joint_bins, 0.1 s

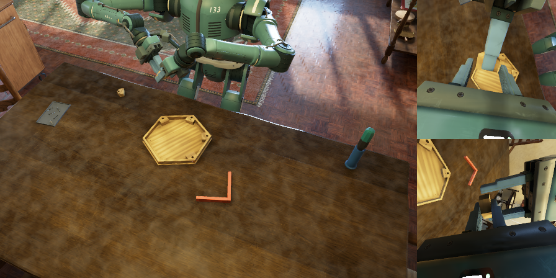R joints 100 44 -86 117 85 -43 96, 469 -1 375, 41 71 -57, 5 60 80, 19. L joints 98 32 -78 89 -62 75 -57, 477 15 373, -4 -60 -80, -91 36 -22, 52. Torso joints 394. Base. Camera 1258 502 1111, -59 -24 -77, -38 92 0

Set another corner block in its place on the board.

128 128 128 128 128 128 128 0 128 128 128 128 128 128 128 29 128 128 128 128
